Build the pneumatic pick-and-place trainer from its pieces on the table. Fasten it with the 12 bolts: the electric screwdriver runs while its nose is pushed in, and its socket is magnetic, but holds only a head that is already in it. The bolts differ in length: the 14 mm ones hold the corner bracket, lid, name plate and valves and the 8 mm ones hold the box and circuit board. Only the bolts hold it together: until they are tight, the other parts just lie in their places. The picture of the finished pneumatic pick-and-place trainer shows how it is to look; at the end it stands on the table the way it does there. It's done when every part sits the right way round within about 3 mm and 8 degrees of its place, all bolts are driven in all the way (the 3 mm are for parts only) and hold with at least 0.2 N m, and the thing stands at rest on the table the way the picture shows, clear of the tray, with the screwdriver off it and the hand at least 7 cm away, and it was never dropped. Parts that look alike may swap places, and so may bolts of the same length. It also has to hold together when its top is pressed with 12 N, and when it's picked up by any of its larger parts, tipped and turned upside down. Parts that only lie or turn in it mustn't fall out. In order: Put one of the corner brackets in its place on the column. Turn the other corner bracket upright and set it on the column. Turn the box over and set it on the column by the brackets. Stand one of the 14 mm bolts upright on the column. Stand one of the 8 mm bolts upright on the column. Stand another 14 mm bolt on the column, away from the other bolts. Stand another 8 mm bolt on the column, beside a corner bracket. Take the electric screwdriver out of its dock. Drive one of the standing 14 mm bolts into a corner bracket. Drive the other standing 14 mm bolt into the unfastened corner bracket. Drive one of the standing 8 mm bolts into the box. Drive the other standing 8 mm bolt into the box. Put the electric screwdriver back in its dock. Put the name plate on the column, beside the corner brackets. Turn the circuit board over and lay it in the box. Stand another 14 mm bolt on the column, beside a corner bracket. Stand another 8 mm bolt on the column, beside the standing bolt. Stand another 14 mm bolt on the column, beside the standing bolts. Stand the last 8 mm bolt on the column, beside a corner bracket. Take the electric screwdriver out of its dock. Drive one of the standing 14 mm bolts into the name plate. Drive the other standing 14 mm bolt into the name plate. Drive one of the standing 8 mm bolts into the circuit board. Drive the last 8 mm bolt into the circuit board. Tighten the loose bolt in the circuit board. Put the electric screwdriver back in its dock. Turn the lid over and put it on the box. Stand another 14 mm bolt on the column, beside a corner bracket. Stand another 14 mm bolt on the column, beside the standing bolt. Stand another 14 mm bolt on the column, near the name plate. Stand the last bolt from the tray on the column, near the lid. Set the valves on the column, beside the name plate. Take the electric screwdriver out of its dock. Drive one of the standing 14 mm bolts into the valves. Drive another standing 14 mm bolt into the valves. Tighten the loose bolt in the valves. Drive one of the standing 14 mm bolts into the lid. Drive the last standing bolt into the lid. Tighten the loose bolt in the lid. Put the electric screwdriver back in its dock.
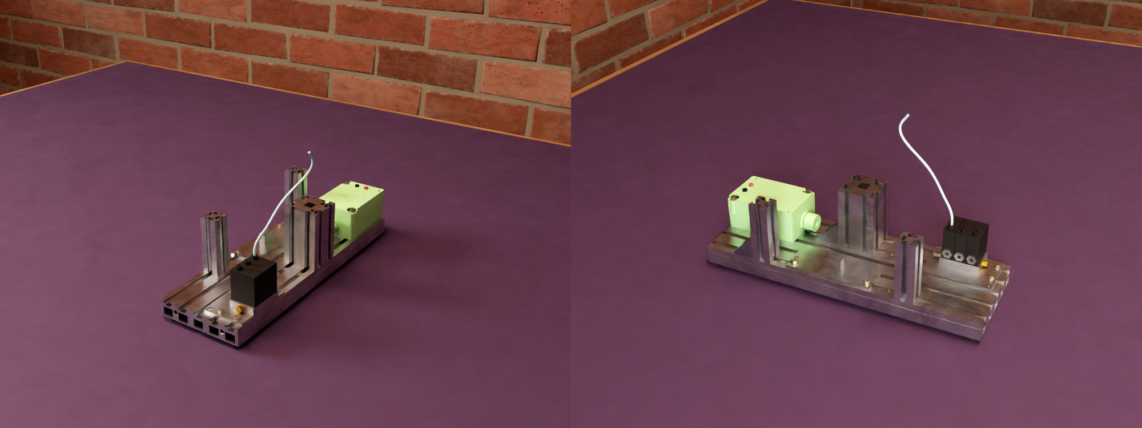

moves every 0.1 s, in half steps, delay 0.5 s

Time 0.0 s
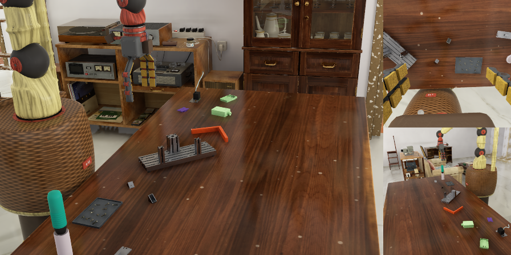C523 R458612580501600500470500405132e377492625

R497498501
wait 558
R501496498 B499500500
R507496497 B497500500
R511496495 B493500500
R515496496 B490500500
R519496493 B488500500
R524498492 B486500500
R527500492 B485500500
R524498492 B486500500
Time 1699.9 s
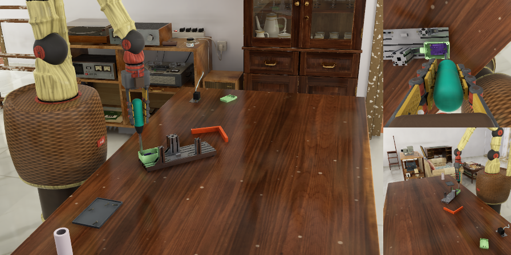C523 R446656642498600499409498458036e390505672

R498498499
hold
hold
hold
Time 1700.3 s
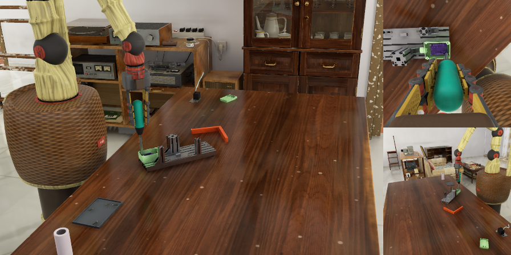C523 R446658643498600499409498458036e391505671

hold
hold
hold
hold
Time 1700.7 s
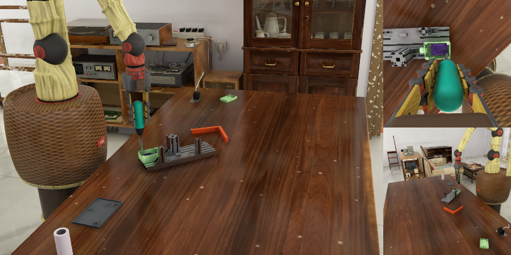C523 R446658643498600499409498458036e391505671

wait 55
R496496499
R494496498
hold
R498496499
hold
R499496502
hold
R494496501
R496496499
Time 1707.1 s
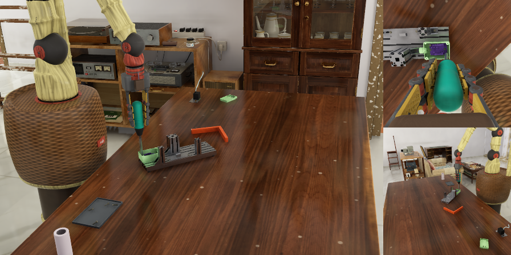C523 R446659642498600499409498458036e391505671

R497498498
hold
hold
R498496499
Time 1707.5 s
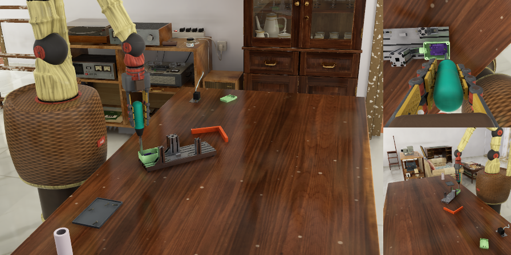C523 R446659643498600499409498458036e391505671

R498500499
hold
R497498501
hold
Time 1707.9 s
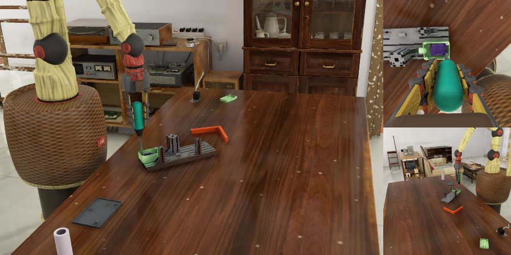C523 R446659642499600499409498458036e391505671

R497498501
hold
hold
hold
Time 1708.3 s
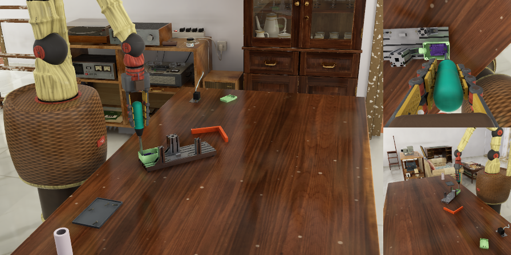C523 R446659642498600499409498458036e391505671

hold
hold
hold
hold
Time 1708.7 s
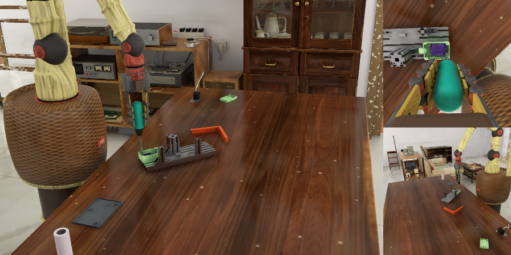C523 R446659642498600499409498458036e391505671

hold
hold
hold
hold
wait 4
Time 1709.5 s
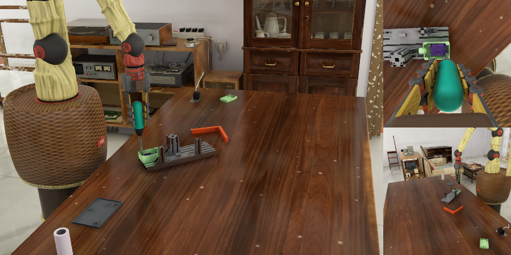C523 R446659642498600499409498458036e391505671

hold
hold
hold
hold
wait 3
